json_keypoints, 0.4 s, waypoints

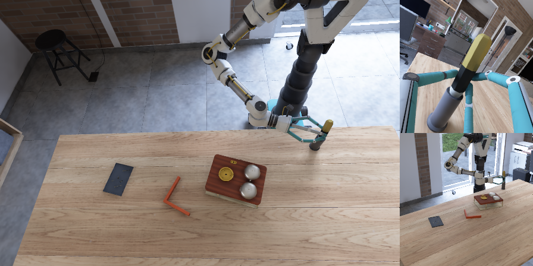R 432 -15 887, 34 94 -2, 94 -34 0, 22, tips 0 -24 199, 10 10 197, -8 11 196. Base. Camera 936 -462 1808, -49 -9 -86, -2 100 -9
{"arm": {"points": [391.0, -127.8, 888.8, 412.2, -7.8, 886.6, 451.7, -22.2, 886.4], "thumb": [0.0, -24.2, 198.5], "index": [10.4, 9.9, 196.6], "middle": [-8.0, 11.1, 196.4]}, "base": [0.0, 0.0, 0.000]}

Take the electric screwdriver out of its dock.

{"arm": {"points": [390.3, -127.5, 913.3, 413.1, -8.1, 911.1, 449.3, -21.3, 910.9], "thumb": [0.0, 9.0, 186.4], "index": [-10.1, -18.2, 182.5], "middle": [4.4, -15.5, 186.4]}, "base": [0.0, 0.1, 0.000]}
